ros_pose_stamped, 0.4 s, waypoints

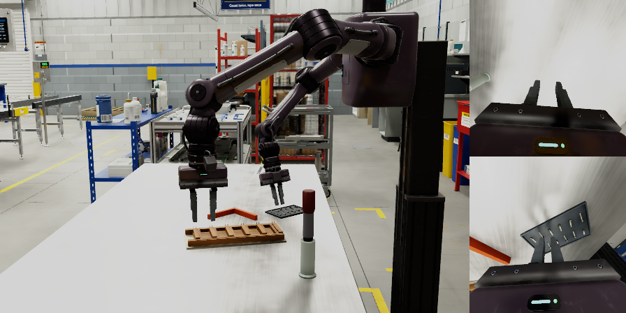R 338 -259 800, -20 28 -94, -95 -31 11, 11. L 521 483 976, 0 0 -100, 97 26 0, 31. Base. Camera 348 1609 1336, 8 -98 -19, -100 -8 -1
right_pose: {position: {x: 0.3380, y: -0.2591, z: 0.8000}, orientation: {x: -0.791, y: 0.587, z: 0.164, w: 0.053}}
right_gripper: {position: 0.0113}
left_pose: {position: {x: 0.5205, y: 0.4828, z: 0.9759}, orientation: {x: -0.608, y: -0.794, z: 0.000, w: 0.001}}
left_gripper: {position: 0.0311}
base: {forward: 0.0000, left: 0.0000, turn_left: 0.000}

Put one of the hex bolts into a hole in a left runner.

right_pose: {position: {x: 0.3479, y: -0.2605, z: 0.8002}, orientation: {x: -0.609, y: 0.763, z: 0.218, w: 0.011}}
left_pose: {position: {x: 0.5205, y: 0.4829, z: 0.9758}, orientation: {x: -0.608, y: -0.794, z: 0.000, w: 0.001}}
base: {forward: 0.0000, left: 0.0001, turn_left: 0.000}
